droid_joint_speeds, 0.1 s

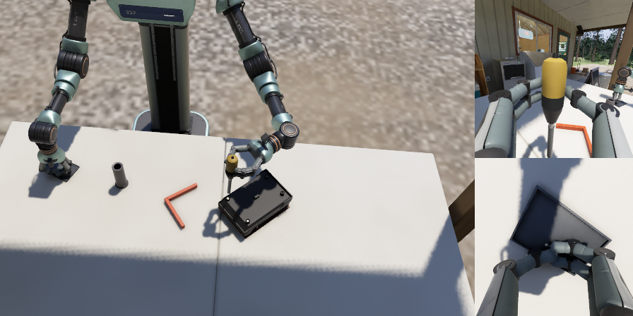R joints 32 7 60 4 -92 -107, 586 -309 762, 1 -4 -100, -23 97 -4, 0, tips 0 -4 128, 12 4 130, -12 2 129. L joints 30 31 56 120 -67 -2, 685 327 1029, 64 -77 6, -77 -64 1, 30, tips 0 23 144, 12 -24 146, -12 -24 146. Torso joints 718. Base. Camera 1479 285 2164, -59 4 -81, -3 100 7

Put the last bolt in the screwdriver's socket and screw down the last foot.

[-0.01, 0.00, 0.08, 0.00, -0.08, 0.00, 1.00, 0.000, -0.010, 0.011, 0.000, 0.010, 0.007, 0.000, 0.000, 0.000, 0.00, 0.00, 0.00, 0.00, 0.00, 0.00, 0.88, 0.000, 0.000, 0.000, 0.000, 0.000, 0.000, 0.000, 0.000, 0.000, 0.000, 0.000, 0.000, 0.00]
